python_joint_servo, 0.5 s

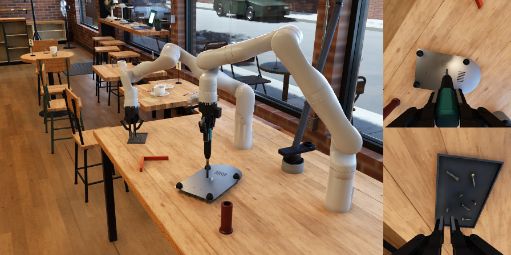R joints -25 62 39 66 -50 76 -41, 551 -665 805, 10 26 -96, -94 34 0, 10. L joints 35 35 -21 74 12 73 -4, 421 -55 989, -1 0 -100, -78 -62 0, 27. Camera 1146 1254 1576, -42 -84 -35, -90 44 0
right.servo_j([-0.436, 1.077, 0.676, 1.152, -0.865, 1.323, -0.723])
right.gripper.move(0.010)
left.servo_j([0.611, 0.616, -0.364, 1.298, 0.214, 1.271, -0.075])
left.gripper.move(0.027)

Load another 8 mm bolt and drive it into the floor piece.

right.servo_j([-0.441, 1.097, 0.667, 1.151, -0.871, 1.303, -0.710])
left.servo_j([0.613, 0.626, -0.361, 1.308, 0.218, 1.256, -0.078])
left.gripper.move(0.017)
